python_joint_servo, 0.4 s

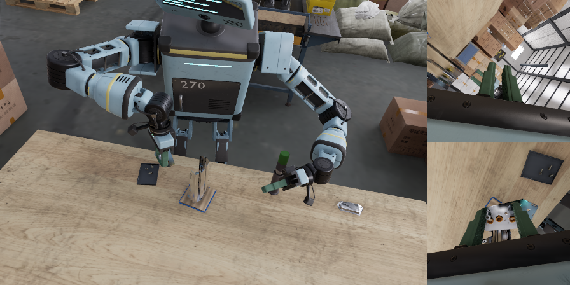R joints 123 37 -104 118 95 -80 -39, 416 -137 227, 2 1 -100, -88 -47 -2, 46. L joints 45 57 -37 98 144 -42 32, 513 214 212, 37 -93 -10, 50 11 86, 13. Torso joints 455. Base. Camera 1179 -14 1007, -74 5 -67, -1 100 8
right.servo_j([2.142, 0.647, -1.807, 2.053, 1.656, -1.388, -0.679])
right.gripper.move(0.046)
left.servo_j([0.792, 0.992, -0.648, 1.714, 2.521, -0.729, 0.557])
left.gripper.move(0.013)
torso.move(0.455)
base.move(0.000, 0.000, 0.000)

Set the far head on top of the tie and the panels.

right.servo_j([2.127, 0.602, -1.781, 2.042, 1.659, -1.397, -0.948])
right.gripper.move(0.037)
left.servo_j([0.790, 0.990, -0.649, 1.711, 2.521, -0.730, 0.555])
